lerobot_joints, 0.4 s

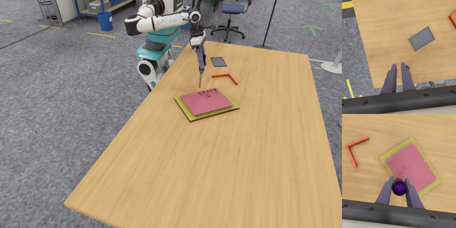R joints 87 86 -78 110 87 -85 24, 439 -442 209, 26 0 -97, 0 -100 0, 32. L joints 96 46 -71 111 103 -110 68, 400 199 288, 0 0 -100, 0 -100 0, 13. Torso joints 346. Base. Camera 647 -1538 783, -26 72 -64, 94 34 0
{"right_j1.pos": 87.0, "right_j2.pos": 85.6, "right_j3.pos": -77.8, "right_j4.pos": 110.0, "right_j5.pos": 86.9, "right_j6.pos": -85.1, "right_j7.pos": 24.4, "right_grip.pos": 25, "left_j1.pos": 95.7, "left_j2.pos": 46.3, "left_j3.pos": -71.0, "left_j4.pos": 111.3, "left_j5.pos": 102.6, "left_j6.pos": -109.9, "left_j7.pos": 68.0, "left_grip.pos": 11, "t1.pos": 346.4, "forward.pos": 0.0, "left.pos": 0.0, "turn_left.pos": 0.0}

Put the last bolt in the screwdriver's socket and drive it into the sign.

{"right_j1.pos": 86.4, "right_j2.pos": 85.6, "right_j3.pos": -78.1, "right_j4.pos": 110.1, "right_j5.pos": 86.5, "right_j6.pos": -84.3, "right_j7.pos": 24.4, "right_grip.pos": 0, "left_j1.pos": 95.8, "left_j2.pos": 46.3, "left_j3.pos": -70.9, "left_j4.pos": 111.2, "left_j5.pos": 102.7, "left_j6.pos": -110.0, "left_j7.pos": 68.0, "left_grip.pos": 11, "t1.pos": 346.4, "forward.pos": -0.1, "left.pos": 0.0, "turn_left.pos": 0.0}
